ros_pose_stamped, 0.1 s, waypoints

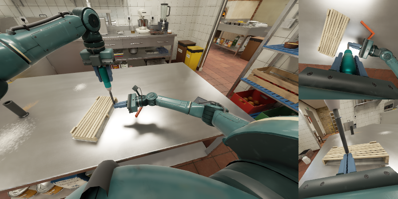R 548 5 99, 27 95 -16, 96 -27 0, 2. L 554 13 273, 0 0 -100, -27 -96 0, 35. Base. Head -21 42. Camera 108 -30 506, 69 -26 -67, -35 -93 0
right_pose: {position: {x: 0.5480, y: 0.0050, z: 0.0992}, orientation: {x: -0.607, y: -0.461, z: -0.516, w: 0.391}}
right_gripper: {position: 0.0017}
left_pose: {position: {x: 0.5536, y: 0.0129, z: 0.2733}, orientation: {x: -0.991, y: 0.135, z: 0.002, w: 0.000}}
left_gripper: {position: 0.0346}
base: {forward: 0.0000, left: 0.0000, turn_left: 0.000}
head: {pan: -0.363, tilt: 0.733}

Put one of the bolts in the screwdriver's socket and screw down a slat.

right_pose: {position: {x: 0.5473, y: 0.0032, z: 0.1012}, orientation: {x: -0.605, y: -0.462, z: -0.519, w: 0.389}}
right_gripper: {position: 0.0000}
left_pose: {position: {x: 0.5526, y: 0.0130, z: 0.2740}, orientation: {x: -0.991, y: 0.135, z: 0.001, w: 0.000}}
left_gripper: {position: 0.0000}
base: {forward: -0.0001, left: -0.0004, turn_left: 0.001}
head: {pan: -0.353, tilt: 0.733}
